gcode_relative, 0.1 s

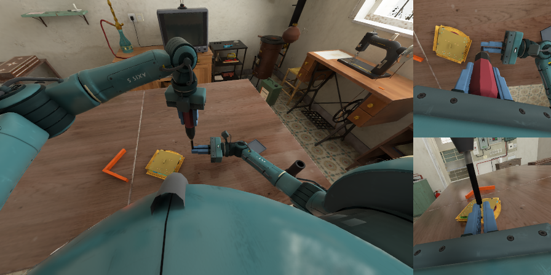R 457 -29 84, 17 98 1, 98 -17 0, 7. L 457 -24 263, -1 1 -100, -34 -94 -1, 33. Base. Camera 105 -15 598, 62 -12 -77, -20 -98 0

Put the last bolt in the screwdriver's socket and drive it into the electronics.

T1 G91 G1 X0.0 Y0.0 Z0.0 A0.0 B0.0 C0.0 S8.3
T2 G91 G1 X0.0 Y0.0 Z0.0 A0.0 B0.0 C0.0 S0.0
